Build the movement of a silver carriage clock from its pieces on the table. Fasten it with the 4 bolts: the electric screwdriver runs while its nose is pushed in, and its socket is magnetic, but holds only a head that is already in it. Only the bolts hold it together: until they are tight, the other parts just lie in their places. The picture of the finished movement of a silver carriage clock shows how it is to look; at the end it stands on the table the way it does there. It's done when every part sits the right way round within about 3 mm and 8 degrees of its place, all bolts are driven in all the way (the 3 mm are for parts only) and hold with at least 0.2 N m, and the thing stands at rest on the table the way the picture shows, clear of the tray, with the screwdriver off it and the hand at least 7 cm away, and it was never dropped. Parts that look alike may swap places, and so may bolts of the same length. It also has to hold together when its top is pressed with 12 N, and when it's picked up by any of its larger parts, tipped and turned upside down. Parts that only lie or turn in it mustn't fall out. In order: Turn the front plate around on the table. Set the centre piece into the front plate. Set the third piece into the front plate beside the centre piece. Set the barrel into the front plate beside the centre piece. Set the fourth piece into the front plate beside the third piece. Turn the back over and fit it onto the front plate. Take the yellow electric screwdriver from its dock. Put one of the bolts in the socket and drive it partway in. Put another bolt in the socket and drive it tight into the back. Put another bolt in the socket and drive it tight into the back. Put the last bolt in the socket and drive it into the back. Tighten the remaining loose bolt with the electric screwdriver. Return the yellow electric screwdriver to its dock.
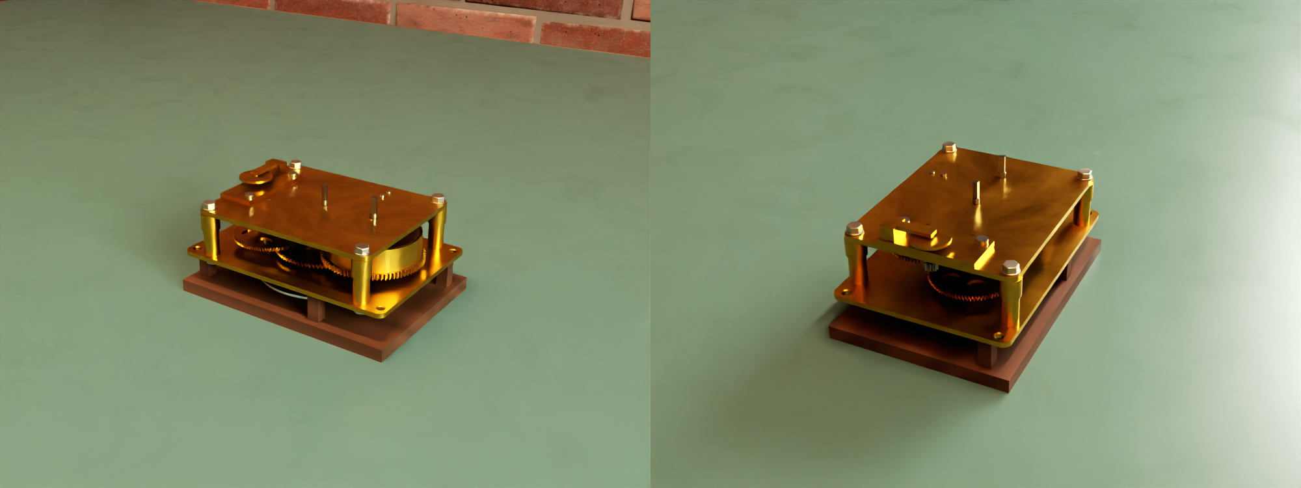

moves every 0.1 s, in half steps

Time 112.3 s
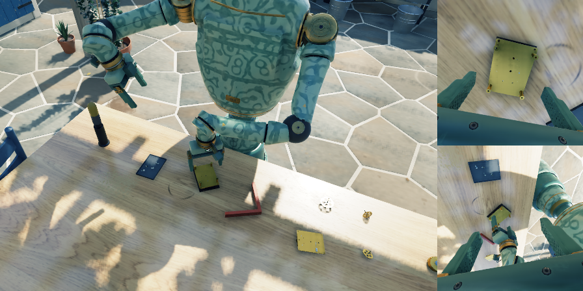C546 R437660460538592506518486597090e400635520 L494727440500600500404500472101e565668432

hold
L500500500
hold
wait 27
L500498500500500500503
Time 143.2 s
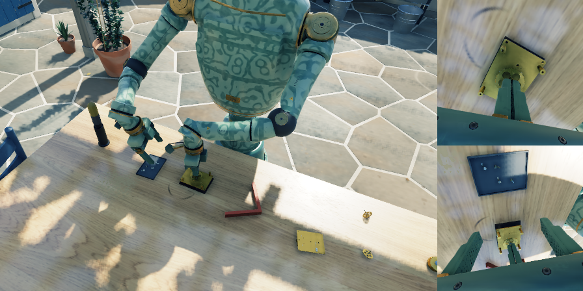C546 R447715448538592506519486597090e423670515 L484733435503600498516501599002e553662433

L502500499501500502500
L502500499501500502500
L503500501501500502500
L501500502501500502500
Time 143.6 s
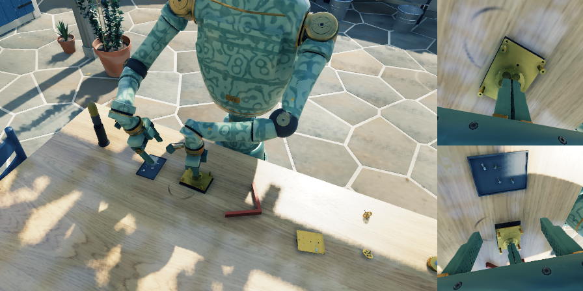C546 R446715448538592506519486597090e423670515 L484733435502600499516501599002e554662432

hold
L500500500
hold
L500502500
hold
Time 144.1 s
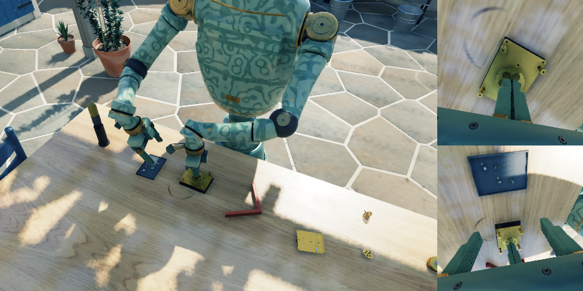C546 R447715448538592506519486597090e423670515 L484734435502600499516500599002e554662432

L501502502501500502500
hold
L500502500501500502500
L500502500501500502500
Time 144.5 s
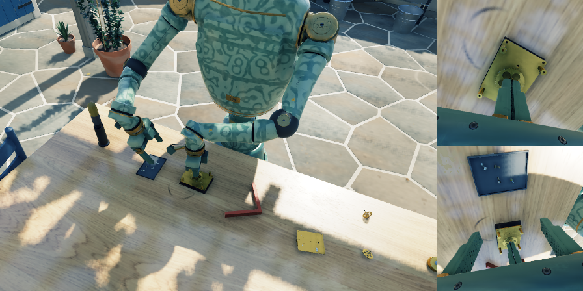C546 R447715448538592506519486597090e423670515 L484734435500600500516500599002e554663432

L500500500501500502500
L500500500
L500502500
L500504500
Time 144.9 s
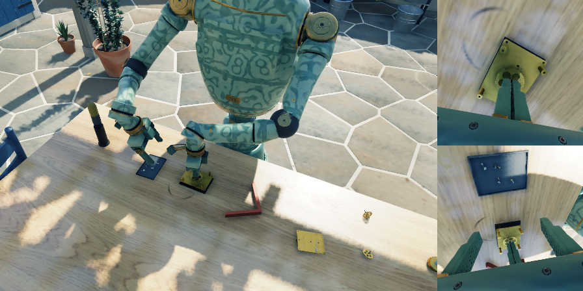C546 R447715448538592506519486597090e423670515 L484735435500600500516500599002e555663432

L500506500
L500508500
L502506499
L502504499
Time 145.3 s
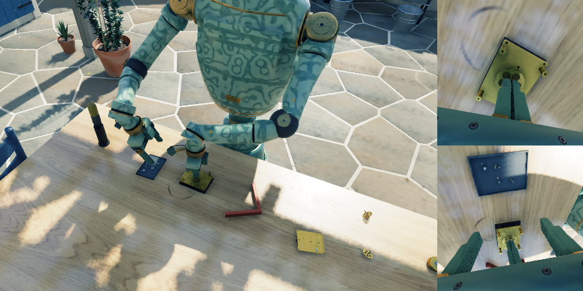C546 R446715448538592506519486597090e423670515 L484736435500600500516500599002e555663433

L502504499
hold
L500502500
hold
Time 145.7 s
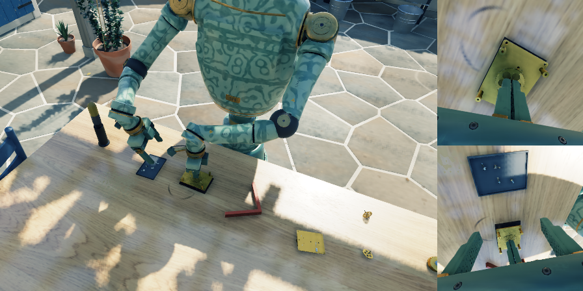C546 R447715448538592506519486597090e423670515 L484737435500600500516500599002e555664433

hold
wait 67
L500500500499498498514
L500500500499498498512
hold
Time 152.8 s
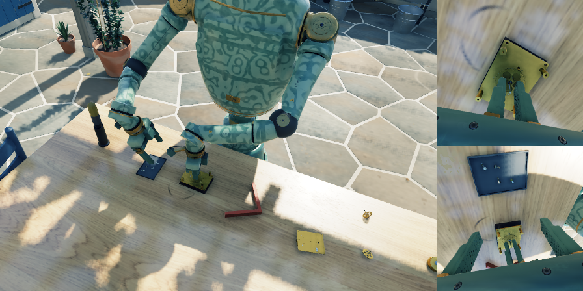C546 R446715448538592506519486597090e423670515 L484737435501600500515500599014e554663433

hold
hold
L501498502
L501494502
L502482499
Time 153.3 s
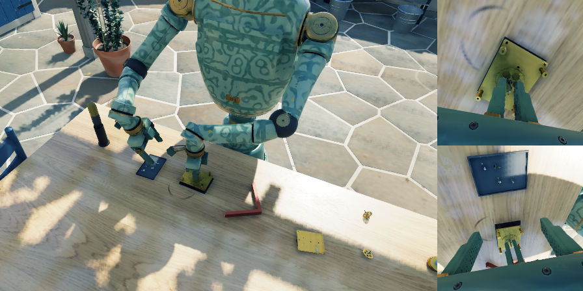C546 R446715448538592506519486597090e423670515 L484736435501600500515500599014e554663433

L504470498500500500505
L513464494500502500500
L525464487500502500507
L549474473500504500500
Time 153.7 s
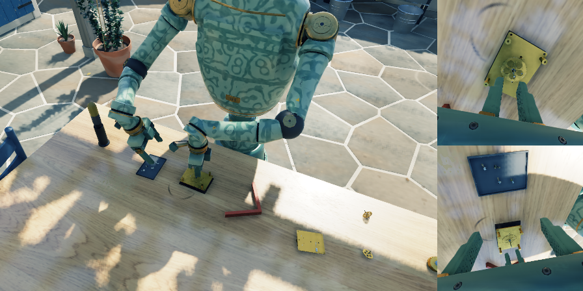C546 R446715448538592506519486597090e423670515 L487729434500600500516500599022e558661429

L573488462500504500506
L587498456500506500500
L592500456502506499506
L590498457502506499500
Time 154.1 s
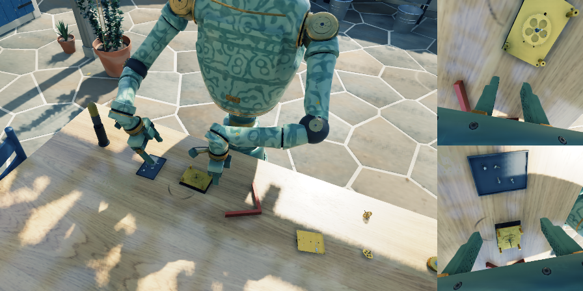C546 R447715448538592506519486597090e423670515 L504728425500600500520500598034e575659423

L590498457500506500507
L589498455500506500500
L589498455502506499506
L588498453501506497500
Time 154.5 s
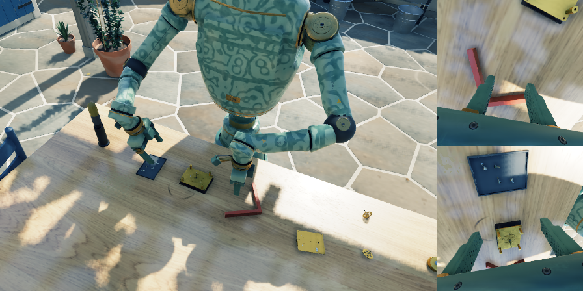C546 R447715448538592506519486597090e423670515 L525727414500600500525500597047e593656421

L588498453499506498506
L587498456500506500500
L586496456500506500506
L587496456500504500500
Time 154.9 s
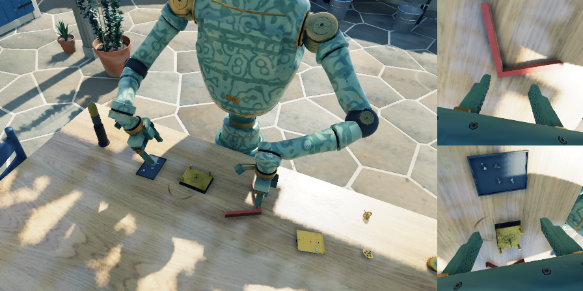C546 R447715448538592506519486597090e423670515 L543727404500600499529501596059e609651423

L589498455500504500507
L589498455500506500500
L587498456500506500506
L589498455500506500500
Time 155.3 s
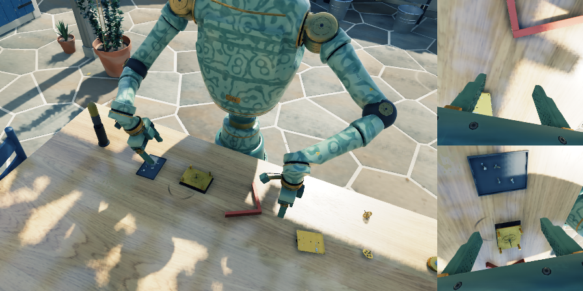C546 R447715448538592506519486597090e423670515 L560726396499600500532501595072e622646426

L588496453500506500506
L589496455500506500500
L587496456500506500506
L589496455500506500500
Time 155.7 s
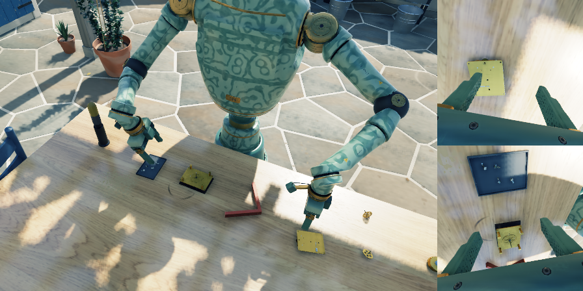C546 R447715448538592506519486597090e423670515 L578726386499600500537500593084e630642430

L587496454500506500505
L578498458
L564498466499504498500
L546498477
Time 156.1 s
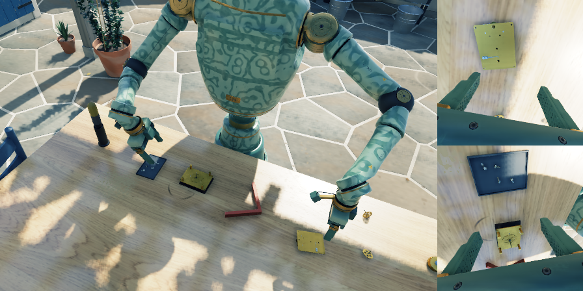C546 R447715448538592506519486597090e423670515 L596725376500600500541500591089e633640432

L531498486
L515500493
L504500498500500500504
hold
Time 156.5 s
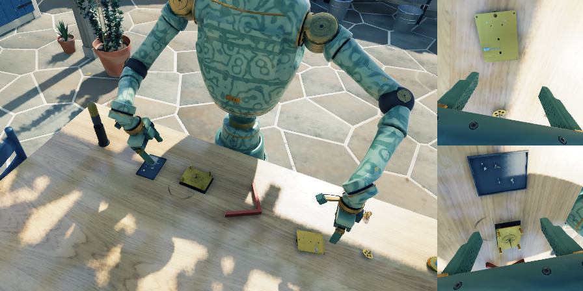C546 R447715448538592506519486597090e423670515 L599726375500600500541500591093e633639432

L500498500498500501497
hold
L501498502500500500500
hold
hold
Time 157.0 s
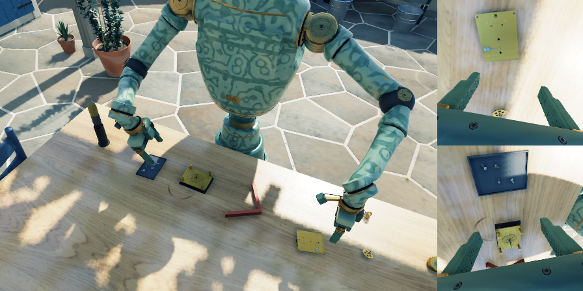C546 R447715448538592506519486597090e423670515 L599725375499600500541501591090e634639432

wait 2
B500501500
B500507500
L500500500 B500518499
B500530499
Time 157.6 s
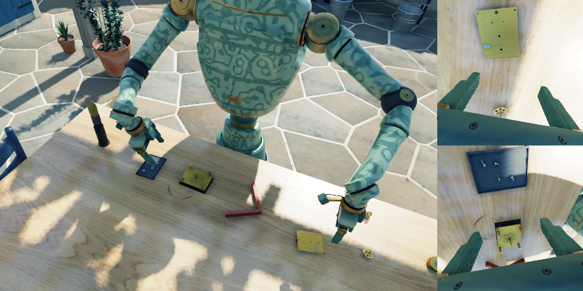C546 R449715447538592505519486597090e426670514 L601725374500600499541501591090e637639431

B499539499
B499544498
B499544498
B500542498
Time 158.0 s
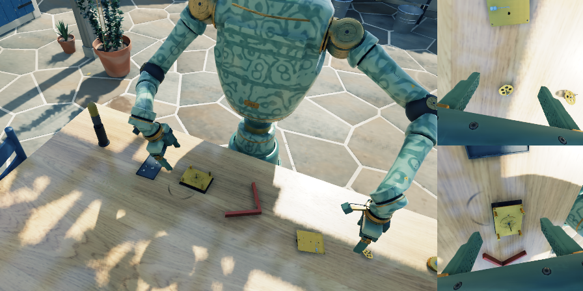C546 R466715440538592505520486597090e442670507 L617725366499600500541501591090e652639423

B500535499
B500525499
B499513500
hold
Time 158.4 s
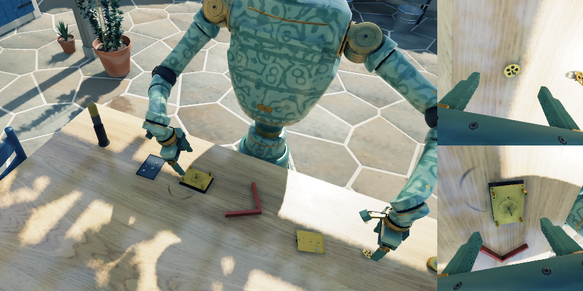C546 R476715435538592505520486597090e452670503 L627726361499600500541501591090e662639418

hold
hold
hold
hold
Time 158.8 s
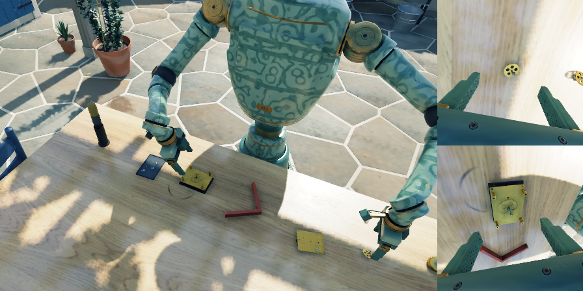C546 R475715435538592505520486597090e452670503 L627726361499600500541501591090e662639418

hold
hold
hold
hold
hold
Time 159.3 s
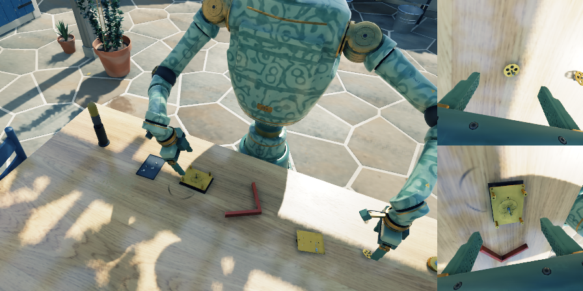C546 R475715435538592505520486597090e452670503 L627725362499600500541501591090e662639418

hold
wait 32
L501502502499500503493
L501506502498500505500
L504514503494500511478
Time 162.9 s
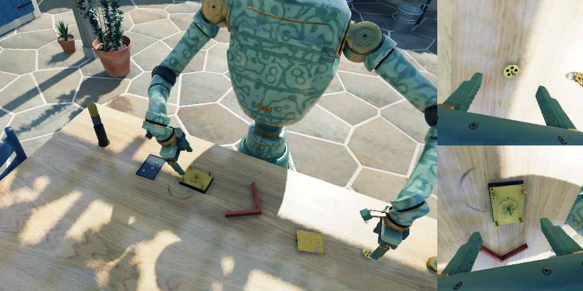C546 R475715435538592505520486597090e452670503 L627726362498600499541502591083e663639419

L507524506489498518500
L508532507486498526470
L509538509484498532500
L507538506484500532483
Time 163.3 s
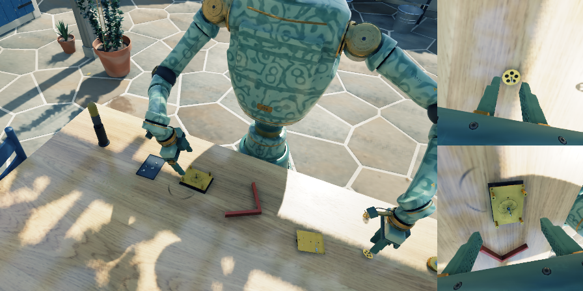C546 R475715436538592505520486597090e452670503 L628732363480598490539517591031e667640424

L506536504485500525500
L501532502488498517500
L496528500
L494522496499500503500
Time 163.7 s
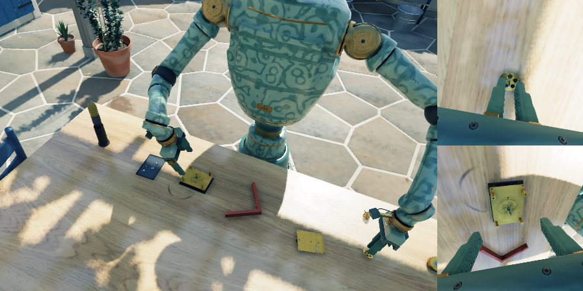C546 R475715436538592505520486597090e452670503 L629739363468593482535529589015e668643427

L494516496
L496508500500500500503
L498502501
L501500502500500500496
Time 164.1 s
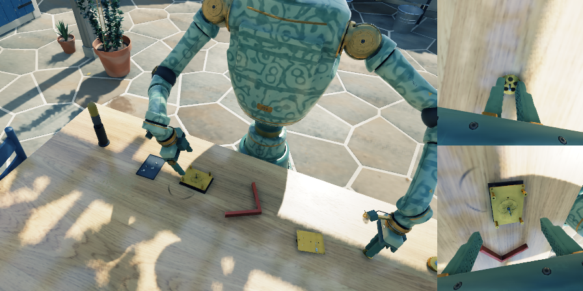C546 R475715436538592505520486597090e452670503 L628742363468593482535529589017e667645426

hold
L500500500500500500486
hold
hold
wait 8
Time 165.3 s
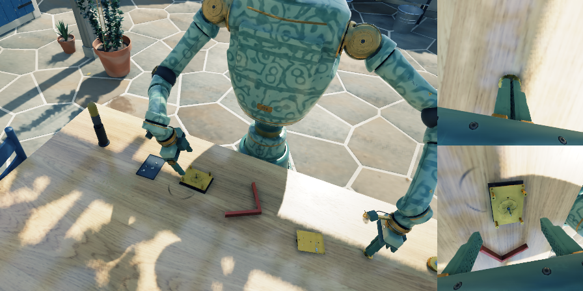C546 R475715436538592505520486597090e452670503 L628742363468593482535529589003e667645426

L500498500
R513500494 L500492500
R528498485 L501480502
R536498479500498500500 L501456502
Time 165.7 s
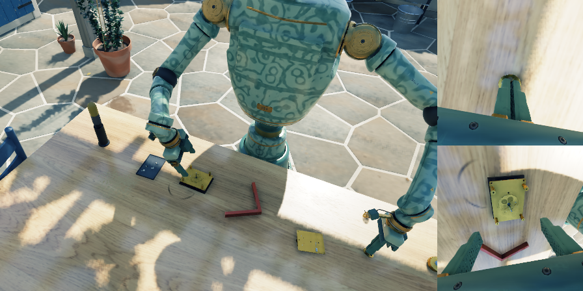C546 R479715433538592505520486597090e453671502 L628739363468593482535529589003e667644426

R536498479 L499430503
R525498486 L479430512
L455450526502502499500
L432472538504504498500
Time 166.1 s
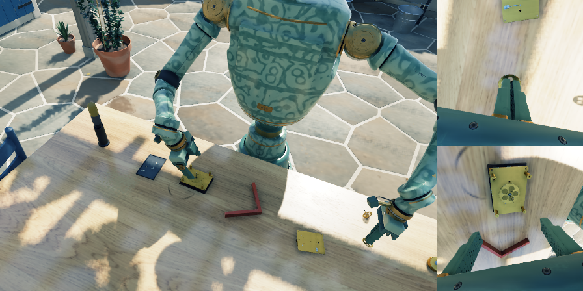C546 R483715431538592506519486597090e456671498 L621727366469593483536529589003e672636428

L419488544505504496500
L412496548505504496500
L410498549504504498500
L411498550504506498500
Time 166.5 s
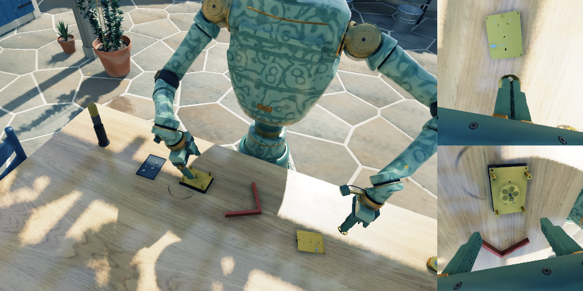C546 R483715431538592506519486597090e456671498 L603726376470595487539525588003e670639426

L411496550503506496500
L410496549503504496500e465528477
L410496549505504497500
L410496549505504497500
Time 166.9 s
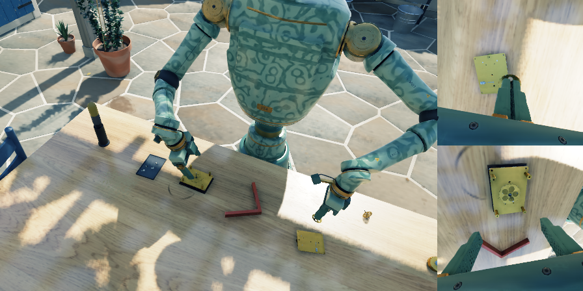C546 R483715431538592506519486597090e456671498 L584725387472596491543521588003e662645421

L411498550503504496500
L411498550503504496500
L413496550503504496500
L411494550503506496500
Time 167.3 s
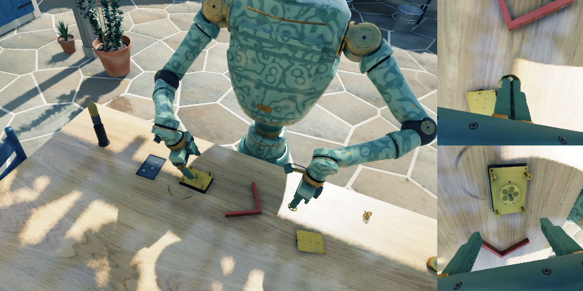C546 R483715431538592506519486597090e455671498 L565725397475597493546518587003e650653417

L409494551503504496500
L411496550505504497500
L411496550505504497500
L411496550503504496500
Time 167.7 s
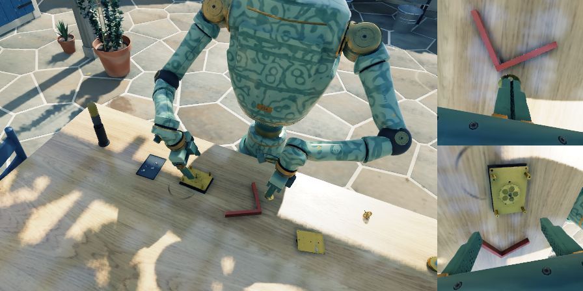C546 R483715431538592506519486597090e455671498 L546724408477597497549514586003e633660413

L413496550503504496500
L420496546504504498500
L431496541504504498500
L450498530
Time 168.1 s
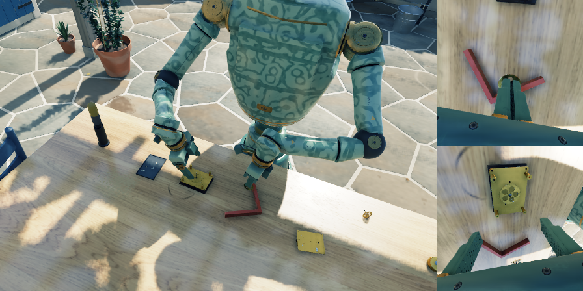C546 R483715431538592506519486597090e455671498 L530724417479598500552511585003e616664413

L468498517500502500500
L484498508
hold
hold
hold
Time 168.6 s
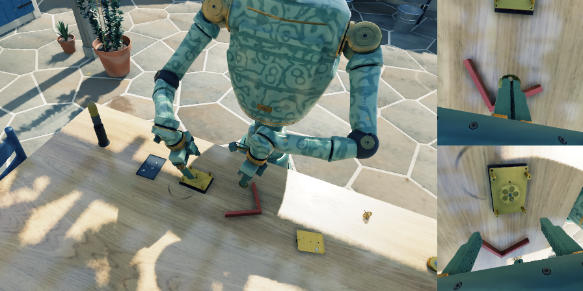C546 R483715431538592506519486597090e455671498 L527724418479598500552511584003e611664413

hold
B500499500
B500493500
B500482501
B499471501
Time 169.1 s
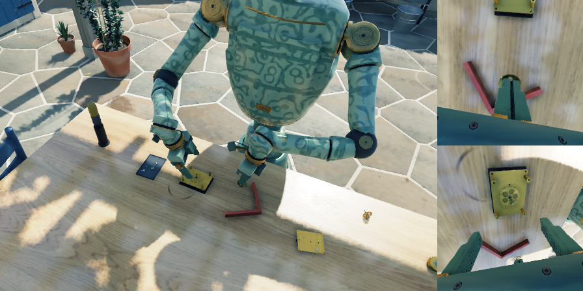C546 R481715432538592506519486597090e452671499 L525724420479598500552511585003e608664415

B499461501
B499454501
B499452502
B499451502
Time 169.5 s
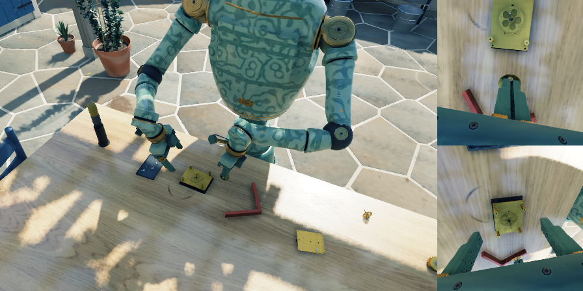C546 R464715440538592506519486597090e436671507 L508724428479598500552511585003e592664423

B499456502
B499462501
B499471501
B499483501
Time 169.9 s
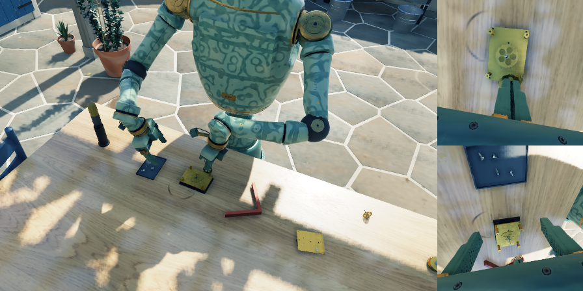C546 R449715447538592506518486597090e422671514 L493724435479598500552511585003e578664430

hold
R506498499
hold
hold
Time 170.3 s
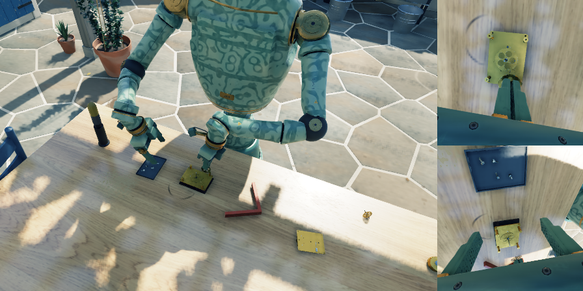C546 R449715447538592506518486597090e420671515 L493724435479598500552511585003e577664431

hold
hold
hold
hold
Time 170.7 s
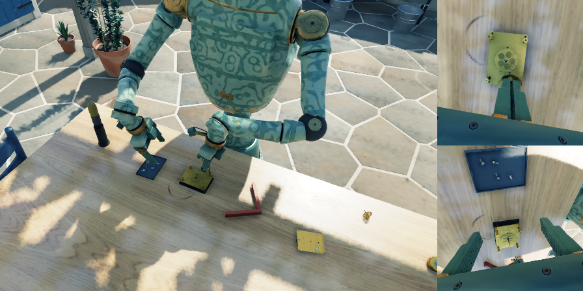C546 R449715448538592506518486597090e420671515 L493724436479598500552511585003e577664431

hold
hold
hold
L498504501
L491516500
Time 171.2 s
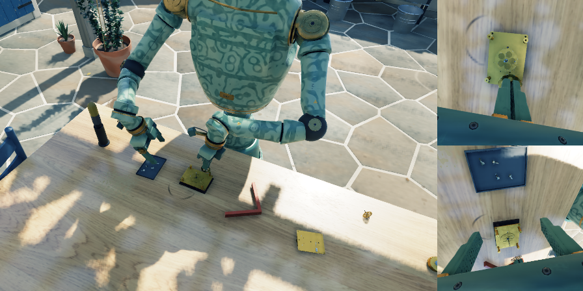C546 R449715448538592506518486597090e420671515 L492724435479598500552511585003e577664431

L489530500500502500500
L491534500
L496534500
L498530501500500500500
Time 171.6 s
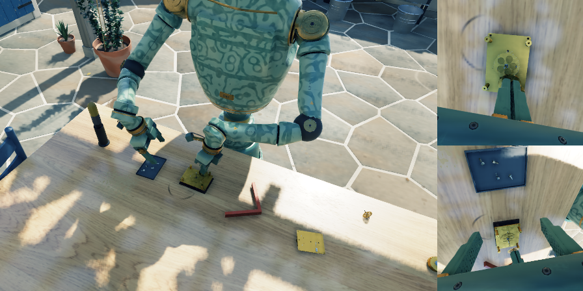C546 R449715448538592506518486597090e420671515 L490730435479598500552511584003e574667433

L500524500
L501514502
L501508502
hold
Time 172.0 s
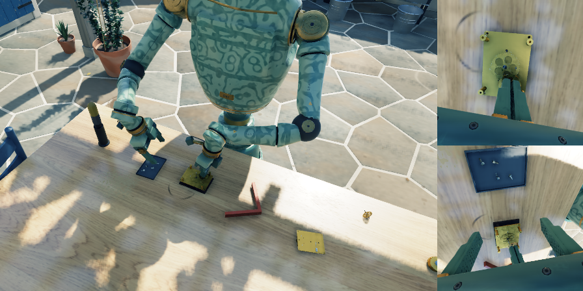C546 R449715448538592506518486597090e420671515 L490735435479598501552511584003e574668435

L500500500
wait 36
L500500500
L500502500500498500500
L501504502
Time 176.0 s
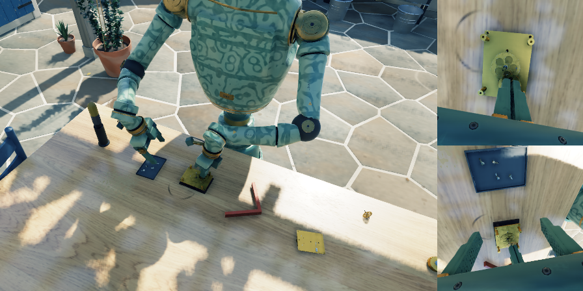C546 R449715448538592506518486597090e420671515 L490735435479598500552511585003e574669435

L501504502500498500500
L502504499
L500504500502498499500
L500504500
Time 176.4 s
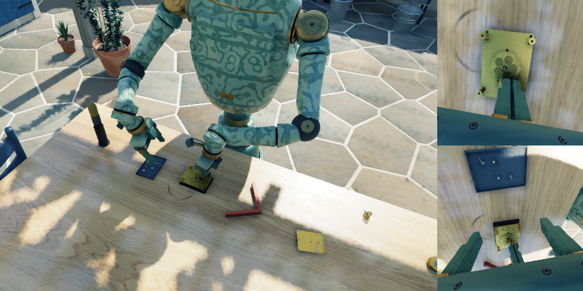C546 R449715448538592506518486597090e420671515 L490736435480598501551510586003e574669435

L500502500499500498500
hold
L500500500499500498500
L500500500501500497500
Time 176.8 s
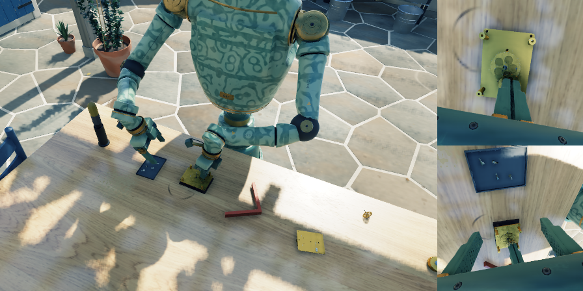C546 R449715448538592506518486597090e420671515 L491737435481598501551509586003e573669435

L500500500500500496500
hold
L501500502499500498500
L501502502499500498500
